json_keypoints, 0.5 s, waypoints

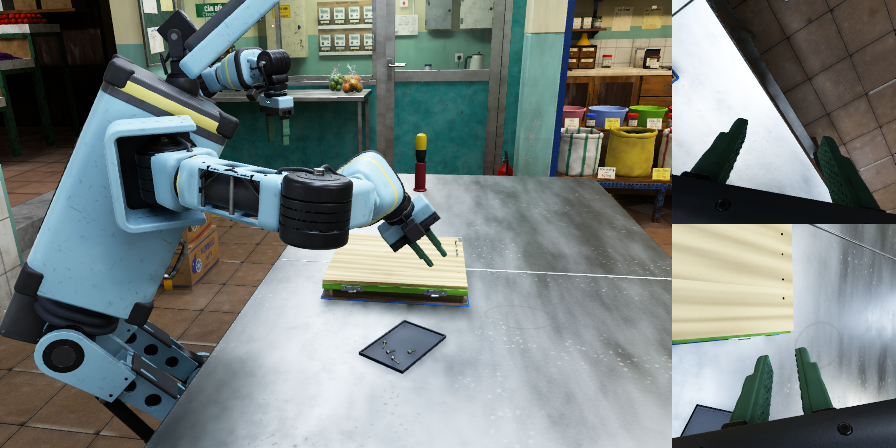R 562 -311 121, 60 -6 -80, 77 -21 60, 23. L 399 302 267, 0 0 -100, -28 96 0, 66. Base. Camera 37 -1216 563, 31 89 -34, 94 -34 -3
{"right": {"points": [489.3, -303.6, 216.1, 545.1, -306.1, 107.7, 578.2, -315.0, 133.4]}, "left": {"points": [399.0, 301.5, 387.1, 386.9, 343.5, 267.3, 410.9, 260.5, 266.9]}, "base": [0.0, 0.0, 0.000]}

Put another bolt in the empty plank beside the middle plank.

{"right": {"points": [407.2, -401.2, 187.4, 477.9, -371.1, 92.6, 501.3, -404.0, 109.8]}, "left": {"points": [398.9, 301.3, 387.2, 386.8, 343.4, 267.4, 410.8, 260.4, 267.0]}}
